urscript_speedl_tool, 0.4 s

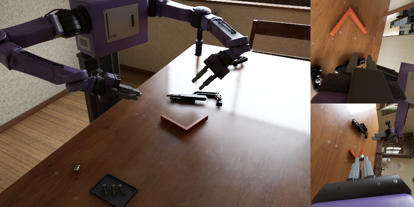R -79 472 822, 88 40 24, 37 -91 17, 13. L 165 486 927, -72 67 -19, -69 -66 30, 30. Camera 600, -1 53 85, 100 1 0

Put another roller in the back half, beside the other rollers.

speedl(in_tool([0.041, 0.076, 0.088, -0.65, -0.01, 0.10]), a=5) # right
rq_move(255) # right
speedl(in_tool([0.073, 0.104, 0.083, -0.87, 0.46, 0.06]), a=5) # left
rq_move(175) # left
